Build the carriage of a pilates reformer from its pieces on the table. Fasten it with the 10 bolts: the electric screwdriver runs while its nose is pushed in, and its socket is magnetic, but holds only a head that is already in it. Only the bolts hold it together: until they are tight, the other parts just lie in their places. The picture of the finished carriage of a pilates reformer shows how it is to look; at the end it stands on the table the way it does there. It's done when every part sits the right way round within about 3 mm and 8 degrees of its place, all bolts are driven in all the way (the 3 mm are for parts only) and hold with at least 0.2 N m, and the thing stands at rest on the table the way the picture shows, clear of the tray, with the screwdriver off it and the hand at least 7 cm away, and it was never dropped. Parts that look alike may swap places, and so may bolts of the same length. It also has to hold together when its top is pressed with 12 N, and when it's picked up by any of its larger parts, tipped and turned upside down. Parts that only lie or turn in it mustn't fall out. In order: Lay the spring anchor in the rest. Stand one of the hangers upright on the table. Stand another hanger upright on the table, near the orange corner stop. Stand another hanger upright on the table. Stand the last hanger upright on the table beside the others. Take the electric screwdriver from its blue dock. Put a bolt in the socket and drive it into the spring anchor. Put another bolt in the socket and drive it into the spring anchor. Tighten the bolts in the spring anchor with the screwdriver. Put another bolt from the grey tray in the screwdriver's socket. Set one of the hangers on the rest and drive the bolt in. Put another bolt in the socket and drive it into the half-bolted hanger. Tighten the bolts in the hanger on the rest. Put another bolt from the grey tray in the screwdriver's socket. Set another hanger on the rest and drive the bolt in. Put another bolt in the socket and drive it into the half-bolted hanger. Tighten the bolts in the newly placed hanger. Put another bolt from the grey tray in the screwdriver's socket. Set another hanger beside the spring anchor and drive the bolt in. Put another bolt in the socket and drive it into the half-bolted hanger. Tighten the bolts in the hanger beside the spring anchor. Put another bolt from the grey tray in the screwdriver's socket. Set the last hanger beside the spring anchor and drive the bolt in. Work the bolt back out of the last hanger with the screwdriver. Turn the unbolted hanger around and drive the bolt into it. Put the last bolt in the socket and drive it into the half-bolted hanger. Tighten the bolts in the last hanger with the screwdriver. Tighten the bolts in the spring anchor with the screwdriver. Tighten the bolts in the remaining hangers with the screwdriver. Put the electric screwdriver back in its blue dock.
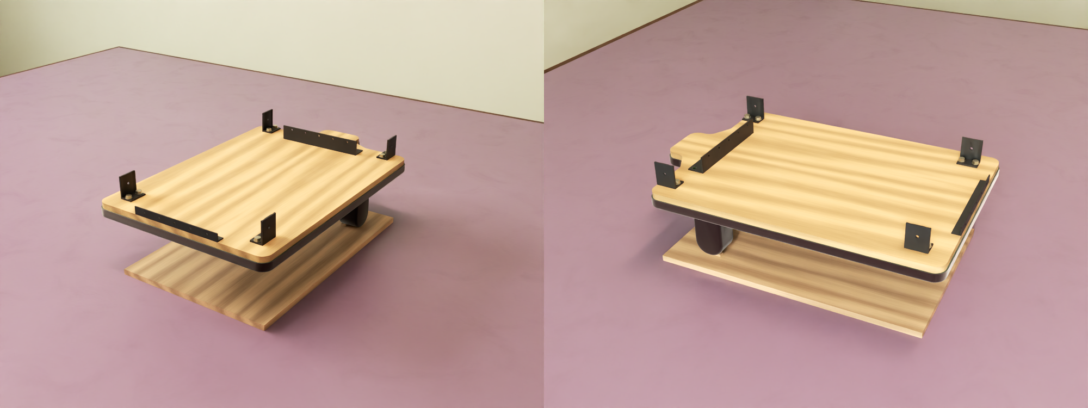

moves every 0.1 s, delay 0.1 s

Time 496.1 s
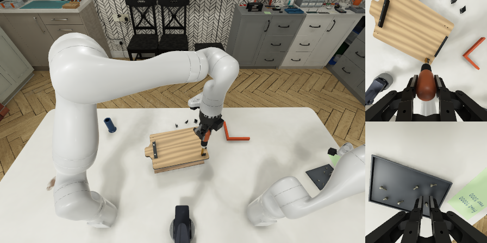C550 R690700330499600499580501559012e652556306 L525642347498600500576501565034e460540312

hold
hold
hold
hold
hold
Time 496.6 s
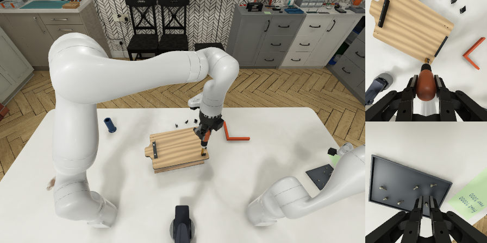C550 R690700330499600499580501559012e652556306 L525642347498600500576501565034e460540312

hold
hold
hold
hold
hold
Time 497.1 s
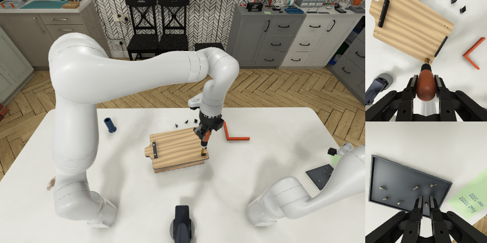C550 R690700330499600499580501559012e652556306 L525642347498600500576501565034e460540312

hold
hold
hold
hold
hold
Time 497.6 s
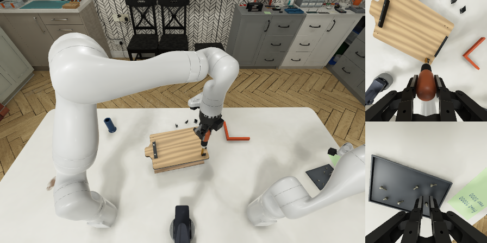C550 R690700330499600499580501559012e652556306 L525642347499600500576501565034e460540312

hold
hold
hold
hold
hold
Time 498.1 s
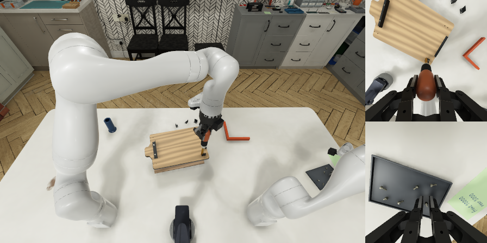C550 R690700330499600499580501559012e652556306 L525642347499600500576501565034e460540312

hold
hold
hold
hold
hold
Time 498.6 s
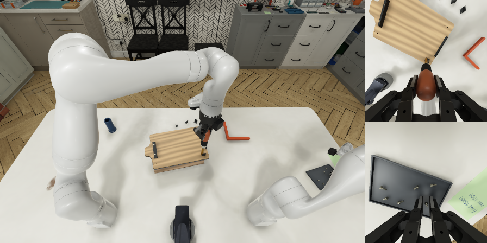C550 R690700330499600499580501559012e652556306 L525641347499600500576501565034e460540312

hold
hold
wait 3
L500500500
L500504500
L500509500
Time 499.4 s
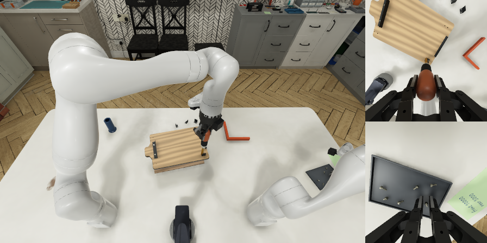C550 R690700330499600499580501559012e652556306 L525641347499600500576501565034e460540312

L500509500
L500506500
L500501500
L500498500
L500497500
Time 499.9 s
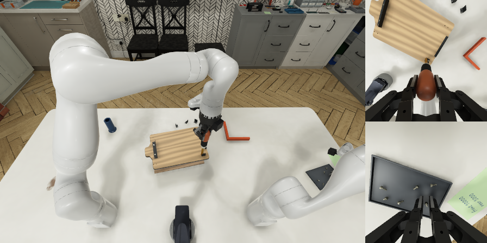C550 R690700330499600499580501559012e652556306 L525642348499600500576501565034e460540312

L500497500
hold
hold
hold
hold
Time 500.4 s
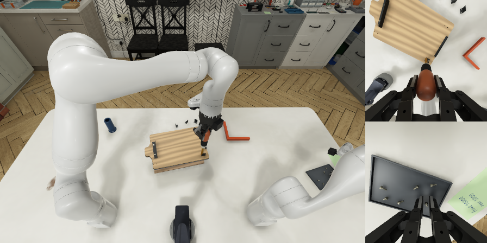C550 R690700330499600499580501559012e652556306 L525642347499600500576501565034e459540312

hold
hold
hold
hold
hold
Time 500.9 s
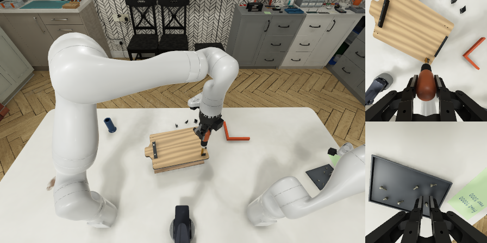C550 R690700330499600499580501559012e652556306 L525642347499600500576501565034e459540312

hold
hold
hold
hold
hold
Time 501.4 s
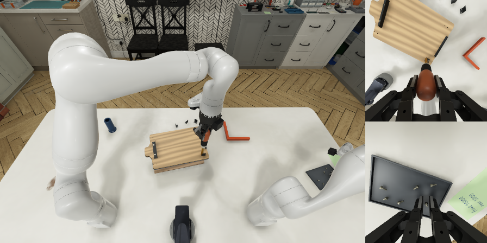C550 R690700330499600499580501559012e652556306 L525642347499600500576501565034e459540312

hold
hold
hold
hold
hold
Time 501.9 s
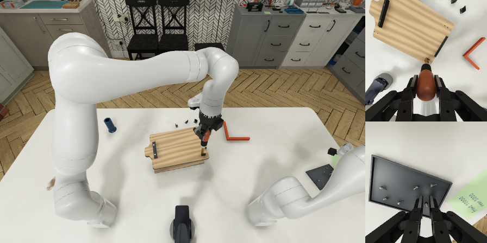C550 R690700330499600499580501559012e652556306 L525642347499600500576501565034e459540312

hold
hold
hold
hold
hold
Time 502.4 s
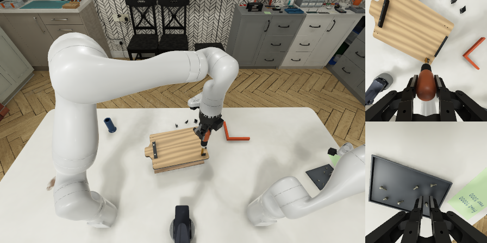C550 R690700330499600499580501559012e652556306 L525642347499600500576501565034e459540312

hold
hold
hold
hold
hold
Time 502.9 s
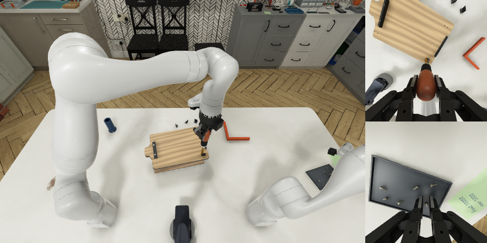C550 R690700330499600499580501559012e652556306 L525642347499600500576501565034e459540312

hold
hold
hold
hold
hold
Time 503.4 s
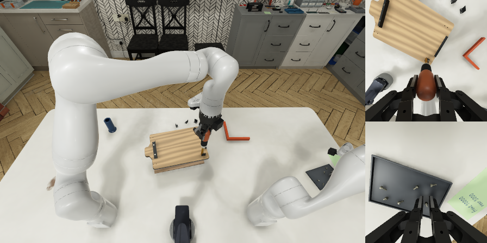C550 R690700330499600499580501559012e652556306 L525642347499600500576501565034e459540312

hold
hold
hold
hold
L500501500
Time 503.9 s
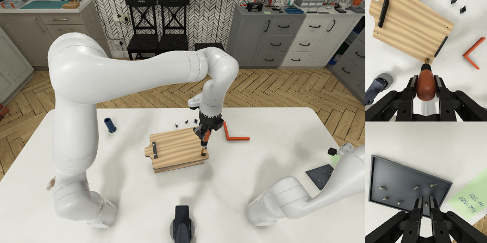C550 R690700330499600499580501559012e652556306 L525642347499600500576501565034e459540312

L500505500
L499507501
L499507501
L499503500
L500500500
